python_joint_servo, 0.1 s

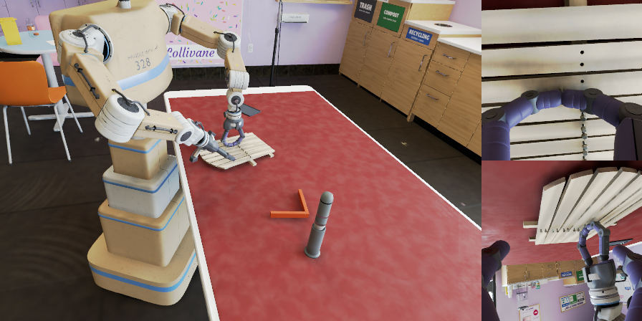R joints 71 40 -107 105 -15 -8 -9, 392 -59 106, 24 72 -65, -87 45 19, 110, tips 0 -64 146, 0 63 147. L joints 77 6 -109 71 -66 -7 21, 391 122 16, 0 0 -100, 71 70 0, 0, tips 0 7 130, 0 -7 130. Torso joints 531. Base. Camera 693 -1058 758, -18 81 -56, 97 25 6
right.servo_j([1.231, 0.694, -1.869, 1.834, -0.255, -0.138, -0.162])
right.gripper.move(0.110)
right.move_thumb(0.000, -0.064, 0.146)
right.move_index(0.000, 0.063, 0.147)
left.servo_j([1.346, 0.102, -1.910, 1.246, -1.151, -0.118, 0.366])
left.gripper.move(0.000)
left.move_thumb(0.000, 0.007, 0.130)
left.move_index(0.000, -0.007, 0.130)
torso.move(0.531)
base.move(0.000, 0.000, 0.000)

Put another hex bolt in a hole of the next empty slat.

left.servo_j([1.359, 0.112, -1.899, 1.274, -1.166, -0.119, 0.382])
left.move_thumb(0.000, 0.004, 0.128)
left.move_index(0.000, -0.002, 0.128)
